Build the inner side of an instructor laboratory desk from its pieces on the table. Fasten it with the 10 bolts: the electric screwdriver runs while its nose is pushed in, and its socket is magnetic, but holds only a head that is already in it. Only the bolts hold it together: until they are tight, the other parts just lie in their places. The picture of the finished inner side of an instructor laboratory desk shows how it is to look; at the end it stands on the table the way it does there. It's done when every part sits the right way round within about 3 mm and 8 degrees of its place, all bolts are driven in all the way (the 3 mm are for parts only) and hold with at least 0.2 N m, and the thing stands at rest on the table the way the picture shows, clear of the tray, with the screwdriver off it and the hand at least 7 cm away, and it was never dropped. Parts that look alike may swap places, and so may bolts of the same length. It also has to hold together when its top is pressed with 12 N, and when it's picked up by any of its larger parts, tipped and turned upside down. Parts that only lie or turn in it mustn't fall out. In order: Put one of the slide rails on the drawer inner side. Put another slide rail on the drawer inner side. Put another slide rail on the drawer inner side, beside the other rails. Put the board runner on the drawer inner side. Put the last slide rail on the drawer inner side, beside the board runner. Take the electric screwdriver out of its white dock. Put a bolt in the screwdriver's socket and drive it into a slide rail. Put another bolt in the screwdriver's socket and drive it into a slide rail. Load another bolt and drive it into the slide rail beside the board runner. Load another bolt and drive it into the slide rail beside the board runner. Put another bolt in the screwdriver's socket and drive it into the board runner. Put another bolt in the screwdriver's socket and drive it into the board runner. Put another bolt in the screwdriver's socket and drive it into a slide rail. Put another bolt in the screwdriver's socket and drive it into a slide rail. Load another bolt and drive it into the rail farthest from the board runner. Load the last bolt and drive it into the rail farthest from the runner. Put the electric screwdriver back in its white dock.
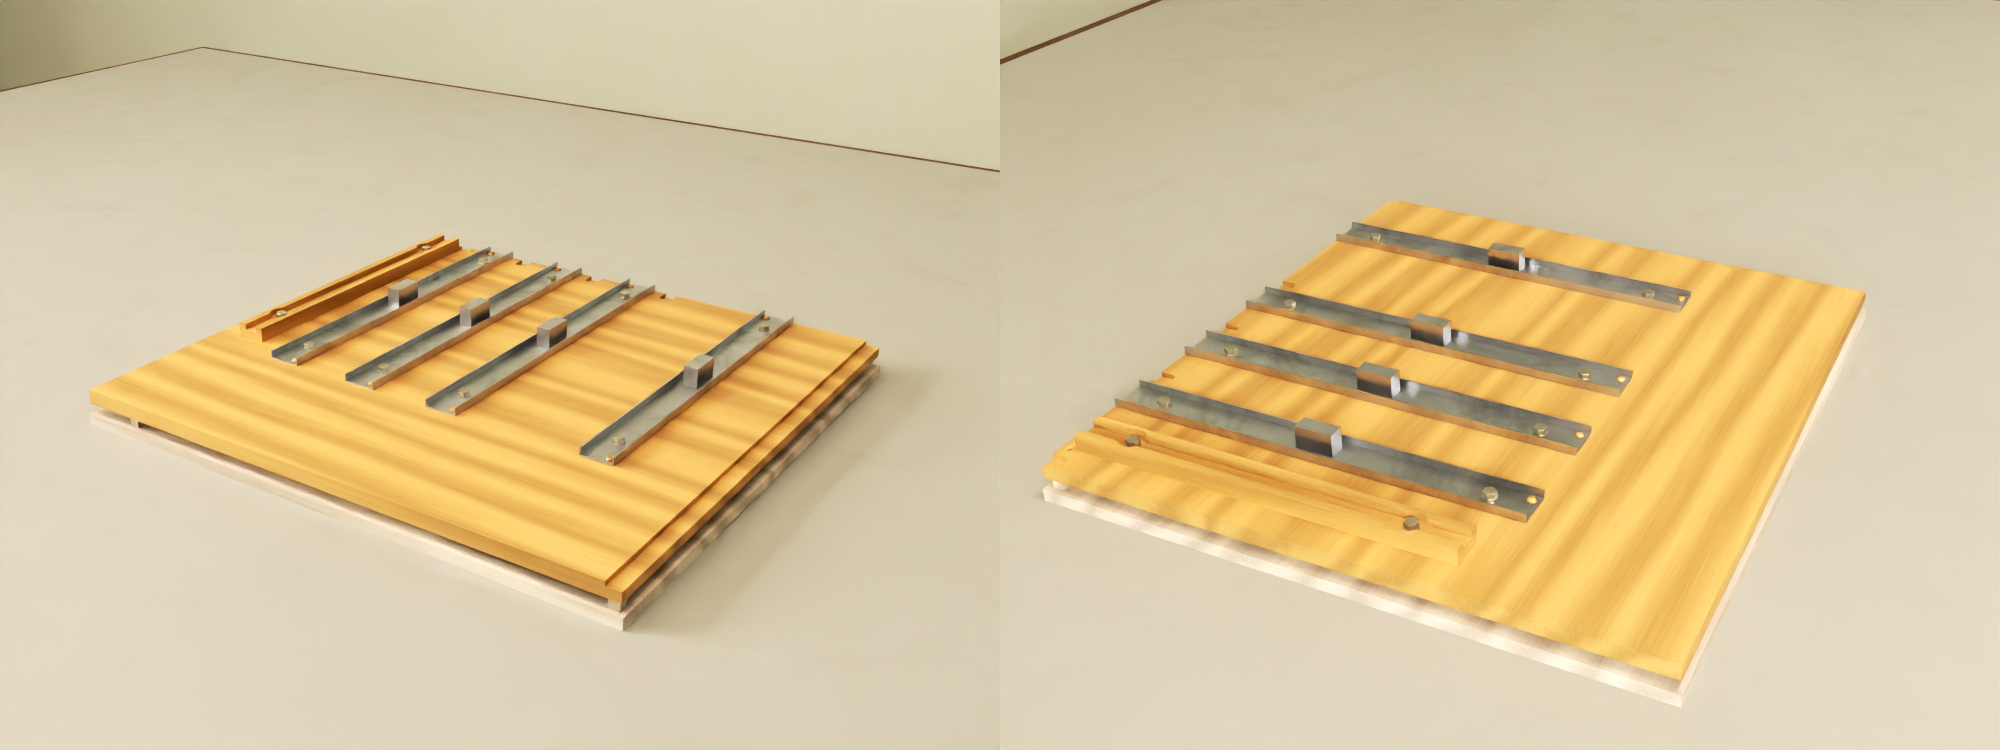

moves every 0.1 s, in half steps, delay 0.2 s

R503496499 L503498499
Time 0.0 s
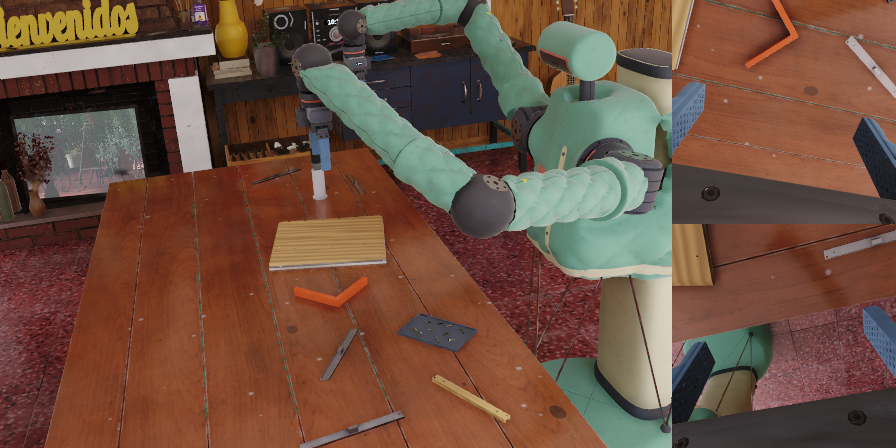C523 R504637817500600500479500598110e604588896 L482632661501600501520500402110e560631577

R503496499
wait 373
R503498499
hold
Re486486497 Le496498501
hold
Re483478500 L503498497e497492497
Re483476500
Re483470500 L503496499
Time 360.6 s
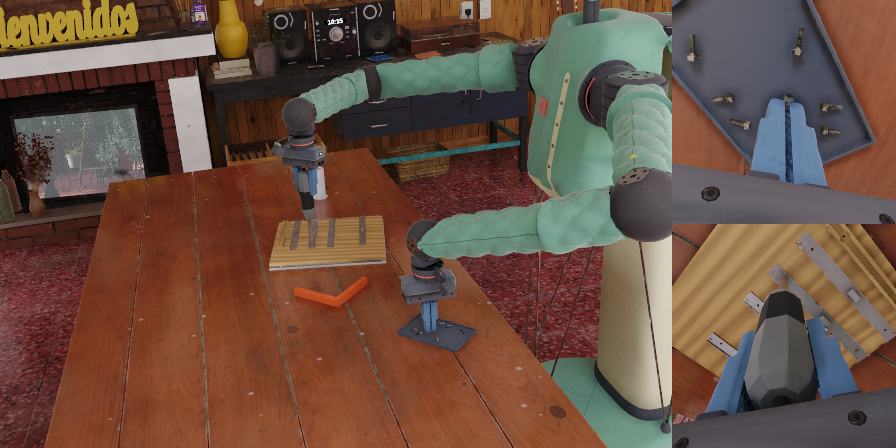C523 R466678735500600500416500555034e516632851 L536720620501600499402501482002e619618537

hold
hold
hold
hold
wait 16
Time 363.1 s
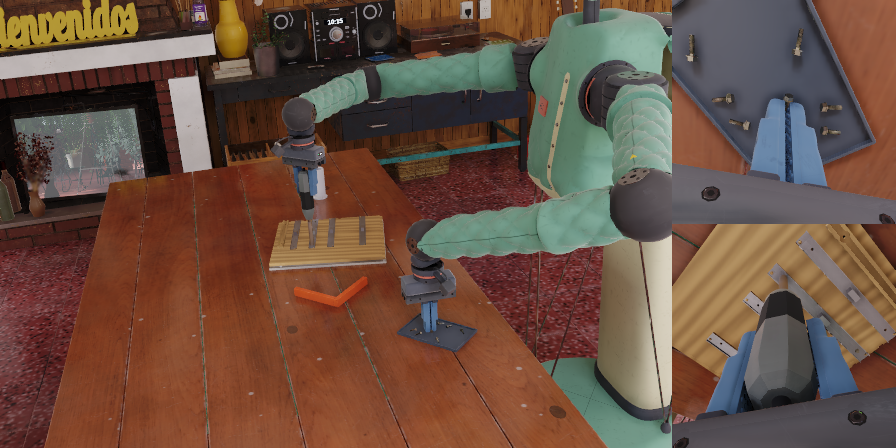C523 R466678734500600500416500555034e516632850 L536720620501600499402501482002e619618537

R503468503 L501470503500502500500
R501458503 L504460506502506501500
R504466501 L506458508506514502500
R507470498 L504462514514532503500
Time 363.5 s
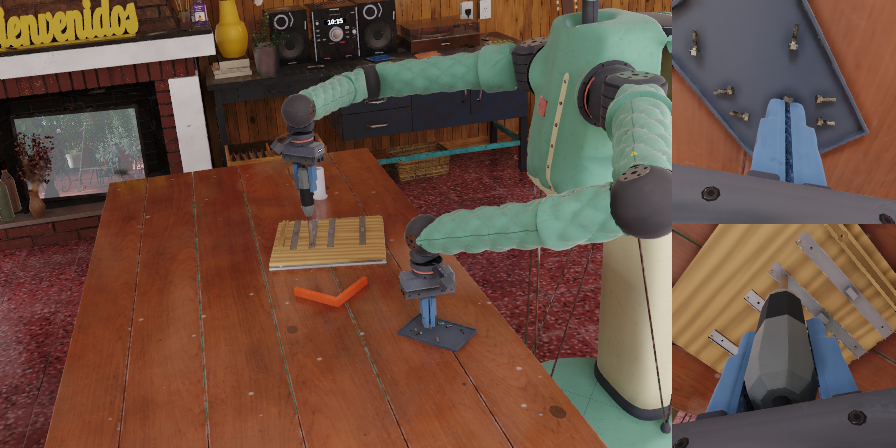C523 R466675735500600500416500555034e516630851 L536717620501600499402501483002e620616536

R514472490 L503468522521548505500
R526472475 L502474530526564509500e514498496
R540472463 L504476537531576515500
R553468451 L506478538535580521500
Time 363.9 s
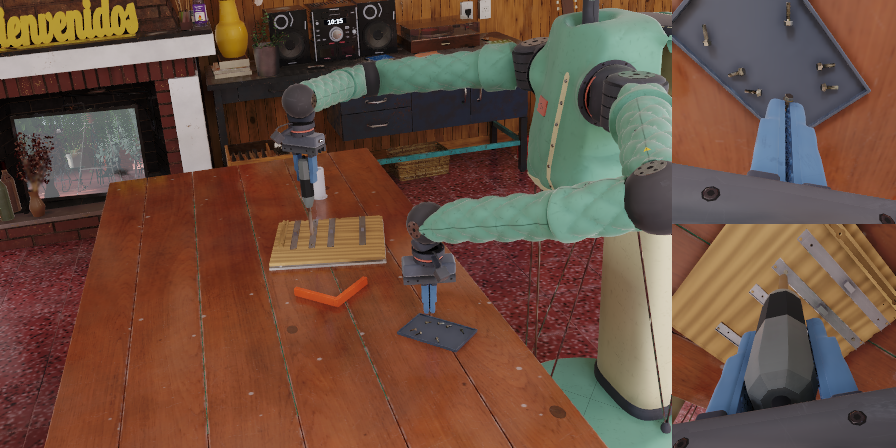C523 R468669734500600500416500555034e516628850 L536709622499600509400499505002e625615535

R563470441 L506480538535580527500
R566466438 L504476537536578531500
R566468438 L504476537534576535500e511512498
R563468441 L505478535532570541500
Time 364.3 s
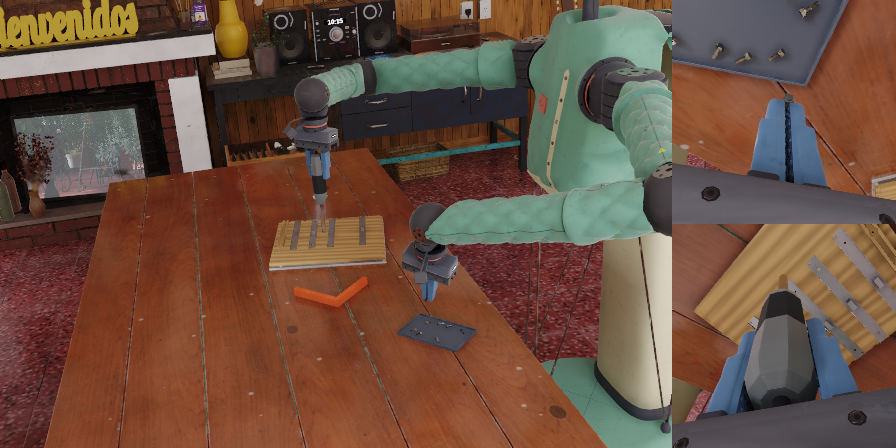C523 R478663723500600500416500555034e512626843 L537705630498594534420478556002e631616534

R565468442 L507478536533568545500
R564470444e475492443 L507476536532564547500
R560468443 L505476534531560551500e504522499
R560468443 L505476534532556555500
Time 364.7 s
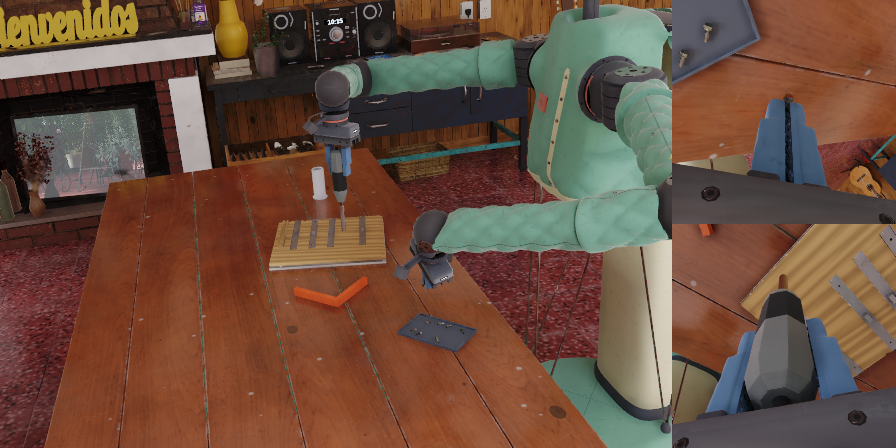C523 R492657709500600500416500555034e507624833 L538701637496582558470444577002e636619533

R559466444e480464440 L504472531531552557500
R563474446e484450444 L508478532530548559500e501532503
R559470446 L506476532529544563500
R559466444 L504474531530540565500
